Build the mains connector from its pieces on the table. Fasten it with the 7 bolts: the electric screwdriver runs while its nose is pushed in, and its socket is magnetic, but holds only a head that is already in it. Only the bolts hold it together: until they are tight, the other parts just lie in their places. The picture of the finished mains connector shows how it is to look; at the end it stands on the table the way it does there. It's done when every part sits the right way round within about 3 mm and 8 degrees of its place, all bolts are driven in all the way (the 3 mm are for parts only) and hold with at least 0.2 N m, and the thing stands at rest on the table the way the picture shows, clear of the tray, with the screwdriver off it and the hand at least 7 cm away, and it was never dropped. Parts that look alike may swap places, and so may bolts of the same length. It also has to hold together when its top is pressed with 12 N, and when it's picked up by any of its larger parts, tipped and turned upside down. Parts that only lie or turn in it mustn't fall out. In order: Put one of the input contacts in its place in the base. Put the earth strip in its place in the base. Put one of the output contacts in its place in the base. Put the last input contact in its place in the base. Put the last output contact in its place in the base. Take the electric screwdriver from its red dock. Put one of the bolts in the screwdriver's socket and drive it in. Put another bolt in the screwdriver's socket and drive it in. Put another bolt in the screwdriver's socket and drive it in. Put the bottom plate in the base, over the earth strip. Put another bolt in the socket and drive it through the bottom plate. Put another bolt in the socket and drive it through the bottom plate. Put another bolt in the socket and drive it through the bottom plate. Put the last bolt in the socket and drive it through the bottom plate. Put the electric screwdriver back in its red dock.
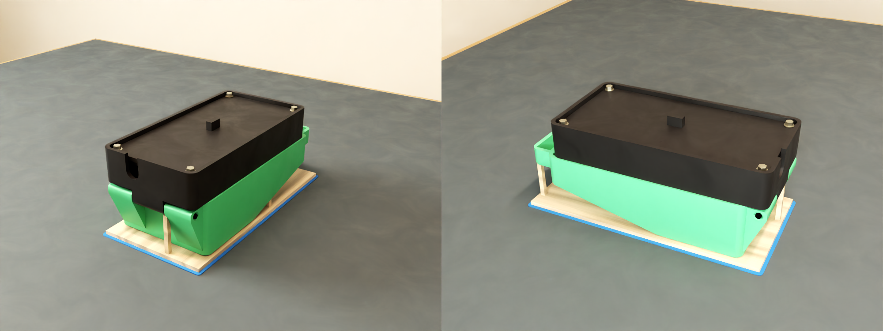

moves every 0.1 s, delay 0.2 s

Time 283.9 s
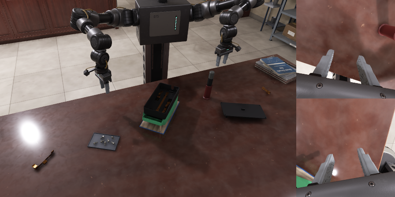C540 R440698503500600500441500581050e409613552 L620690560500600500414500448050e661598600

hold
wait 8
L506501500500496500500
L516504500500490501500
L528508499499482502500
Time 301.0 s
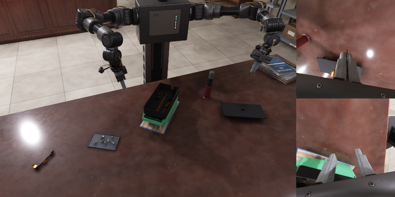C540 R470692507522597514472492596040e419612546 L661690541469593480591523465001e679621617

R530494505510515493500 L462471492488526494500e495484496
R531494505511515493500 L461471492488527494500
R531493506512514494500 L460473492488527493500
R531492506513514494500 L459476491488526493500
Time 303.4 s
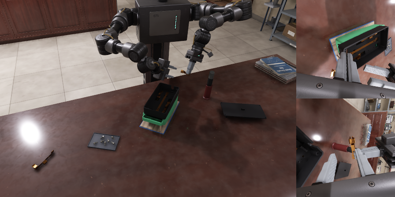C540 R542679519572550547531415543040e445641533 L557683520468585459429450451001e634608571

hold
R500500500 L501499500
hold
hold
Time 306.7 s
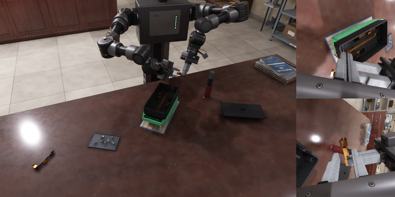C540 R547683523573550547531415542022e446646533 L554684519468585458427450453001e632609570

R505504504
R503502501
R501500500
hold
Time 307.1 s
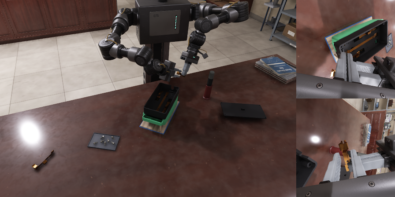C540 R549684525573550547531415541022e448647533 L554684519468585458427450453001e632609570

R500499500500500500478
hold
R500500500
hold
hold
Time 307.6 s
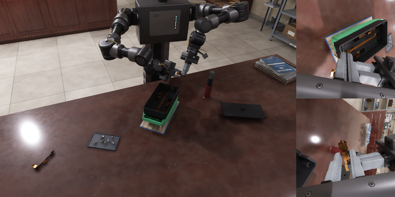C540 R549684525573550547531414541008e448647533 L554684519468585458427450453001e632609570

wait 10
L500500500500501500516
hold
L500500500500500500500
hold
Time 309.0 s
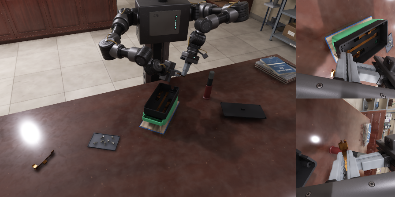C540 R549684525573550547532414541007e447648533 L554684519468585458427450454003e632609570

L500499501
L501495503
L503491505
L506485507e506486508
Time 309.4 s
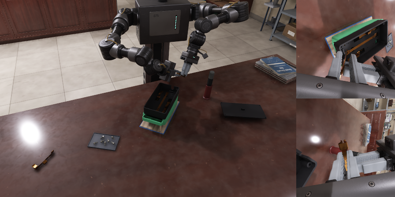C540 R549684525573550547531415541007e448647533 L554683520468585458427450454017e632608570

L508481510
L507480510
L505483508
L504490504
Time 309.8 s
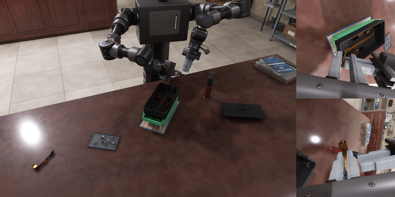C540 R549684525573550547531415541007e448647533 L557676523468585457427449454017e635603573

hold
hold
hold
hold
hold
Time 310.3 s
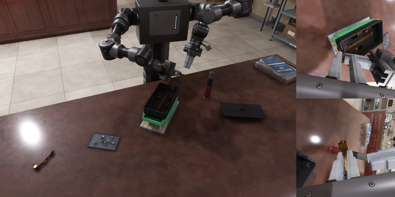C540 R549684525573550547531415541007e448647533 L558674524468585458427450454017e636601575

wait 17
R500500499498499500500 L501499501500500500533
R497501494489494500500 L505497504
R495503489479488500500 L511496508501500499500
R494504487473484501500 L519498512502500498500
R494504487472482501500 L525502515504501497500
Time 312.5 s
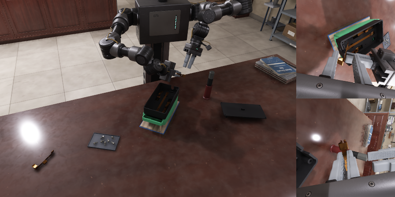C540 R548685522570556545527421555007e449643532 L560673525469585458427450453045e638601576

R494504487472480501500 L530505518505501496500
R494503487473479502500 L533507519506501495500
R493503488474478503500e517465501 L534509520507501494500e517497515
R493503489475477503500 L535511520507501494500
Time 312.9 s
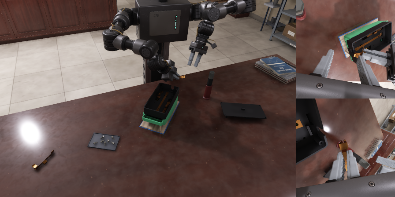C540 R546687517558572538509448585007e455630531 L571675532473589464424457451050e645600581

R493503489476476504500 L535511520508501493500
R494503489477475505500 L535511520509501493500
R494503489479474505500 L534511519509502493500
R494503489480473506500 L535512519509502493500e510498511
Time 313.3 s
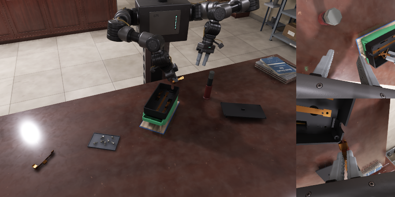C540 R543688513543586528480479596007e463618533 L585679540480594474420469449050e651600587

R494503489481472507500 L535512520509501492500
R494504489482472508500 L534510520508501493500
R493505489483471509500 L535510521508501493500
R493505489485471509500 L536510520508501494500
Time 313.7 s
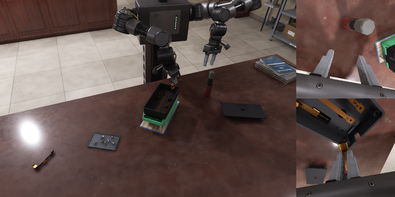C540 R541689509526595517446500584007e473609535 L598684548489598485417483448050e655600591

R493506489487471510500e531483511 L532509518507501495500
R493508489488471511500 L529508515506501495500
R494514491490475510500 L525508514505501496500
R495521494493481508500e518511501 L522507513504501497500e505497509
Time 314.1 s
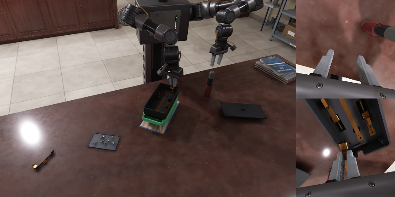C540 R538692504508600506416504555007e485602540 L612687555496600495415494448050e660602595

R497523497496489505500 L518506511503501497500
R498521499 L513503507502500498500e501492507
R499512499 L507502504
L503500502
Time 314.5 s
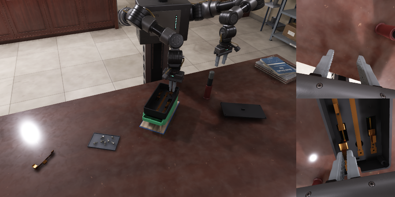C540 R537700502500600499408500539007e490607539 L619690559500600500414499449050e662601599

hold
R500500501
hold
hold
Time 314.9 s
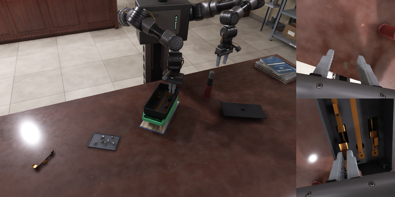C540 R537702502500600499408500539007e490608539 L620690560500600500414500448050e662600599

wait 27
R500500500
R500503499
R500505499501501500500
R500507499
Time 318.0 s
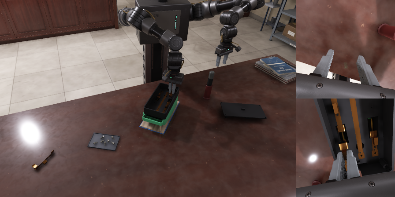C540 R537702502500600499408500539007e490608539 L620690560500600500414500448050e662600599

R499507499e498510496
R499507500
R499506500
R500507500
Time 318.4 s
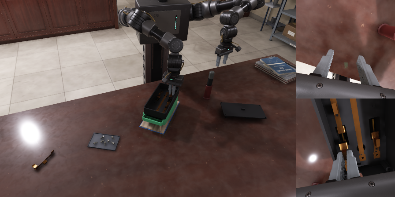C540 R537705502500600500408500540007e490611538 L620690560500600500414500448050e662600599

R500506500
R500506500
R500506500
R500507500
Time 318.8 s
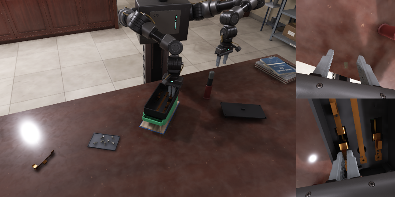C540 R537707502500600500408500540007e490613537 L620690560500600500414500448050e662600599

R499506501
R500504501
R500500500
hold
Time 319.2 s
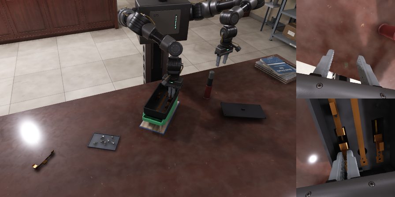C540 R537709502500600499408500540007e490614537 L620690560500600500414500448050e662600599

hold
hold
hold
hold
hold
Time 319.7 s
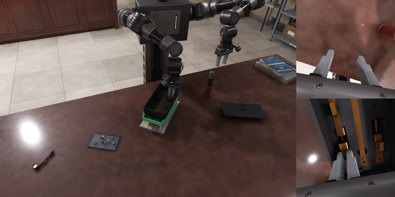C540 R537709502500600500408500540007e490614537 L620690560500600500414500448050e662600599

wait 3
R500501501
R500502501
R500504501
R500505500
R500506500
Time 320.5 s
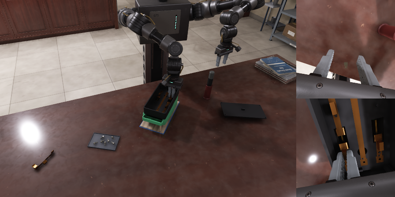C540 R537709502500600500408500540007e490614537 L620690560500600500414500448050e662600599

R500503499
R500502500
R500503500
hold
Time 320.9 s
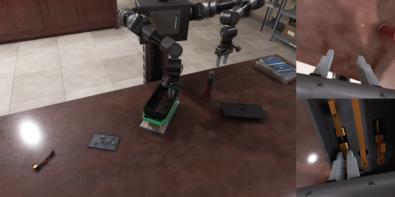C540 R537711502500600501408500540007e491615537 L620690560500600500414500448050e662600599

R500503499
hold
R500501499
hold
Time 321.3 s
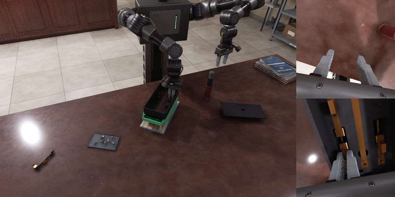C540 R537711502500600501408500540007e491616537 L620690560500600500414500448050e662600599

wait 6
R500500499500500499514
R500500499500500499507
hold
hold
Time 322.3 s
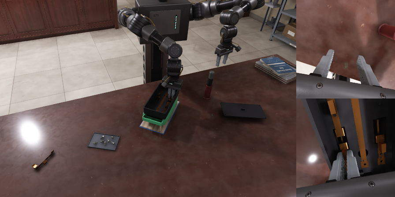C540 R536711502500600501408500540017e490616537 L620690560500600500414500448050e662600599

hold
R501496500
R500490501
R500481500
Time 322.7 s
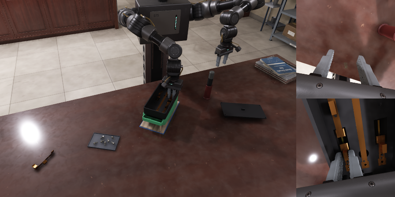C540 R537711502501600501408500540014e490616537 L620690560500600500414500448050e662600599

R499475500500500500536
R500474500
R500476500
R500484500
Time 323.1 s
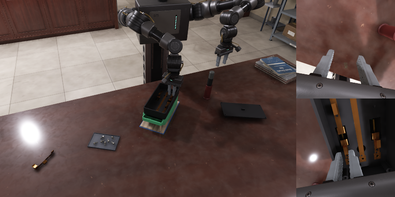C540 R537702502501600500408501540019e489610538 L620690560500600500414500448050e662600599

hold
R499499500
hold
hold
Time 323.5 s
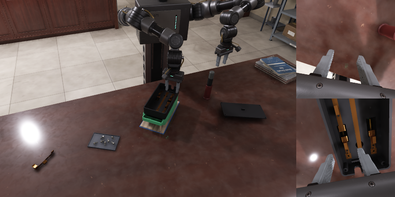C540 R537698502501600501408500540050e489607539 L620690560500600500414500448050e662600599

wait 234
R500496500
R500487500
R500479500
R500477501
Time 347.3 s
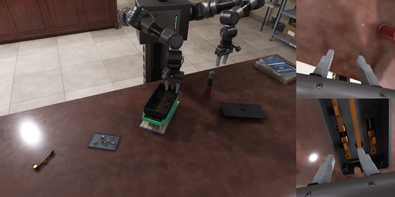C540 R537697502501600501408500540050e489606539 L620690560500600500414500448050e662600599

R500483501
R500491500
hold
hold
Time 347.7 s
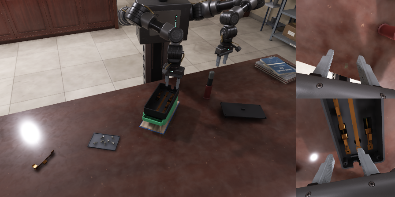C540 R537690502501600500408501540050e489602541 L620690560500600500414500448050e662600599

hold
hold
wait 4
R500496500 L500497500
R499489500e501487501 L500490500e500490500
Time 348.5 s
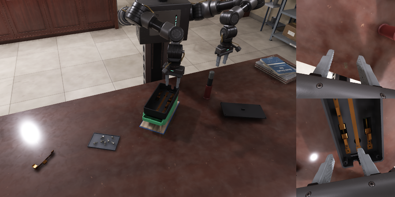C540 R537690502501600501408500540050e489602541 L620690560500600500414500448050e662600599

R500480500e501478501 L500480500e500480500
R500473501e500471500 L500473501e500472499
R500471501e500471499 L499471501e500471499
R499470500e500470499 L499471500e500471499
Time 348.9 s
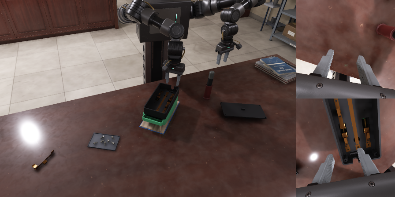C540 R537683502501600501408500540050e489595541 L620683560500600500414500448050e662593599

R499474500e500473499 L500474500e501474498
R500482500e500480498 L500481500e501480498
R500490500 L500490500
hold
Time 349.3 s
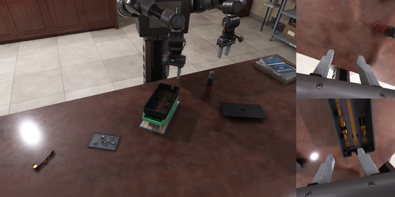C540 R536672502501600500408500540050e489585541 L620673560500600500414500448050e662583599

hold
hold
R500499500
hold
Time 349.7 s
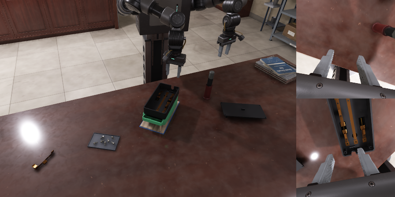C540 R537672502501600501408500540050e489584541 L620672560500600500414500448050e662582599

hold
hold
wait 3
R501500501 L501499501 B500500504
R505500501 L503499504500499500500 B499500510
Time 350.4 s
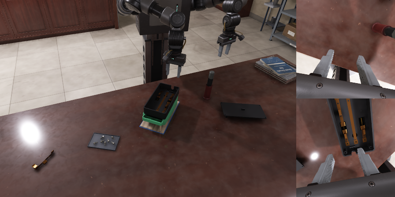C540 R537672502501600501408500540050e489584541 L620672560500600500414500448050e662582599

R511500501500498500500 L507500507500498500500 B498500517
R516499502500497501500 L510500511500497500500 B498500523
R518499504499497501500 L511500512500497500500 B497500530
R518499504499497500500 L510500512500497500500 B497500537
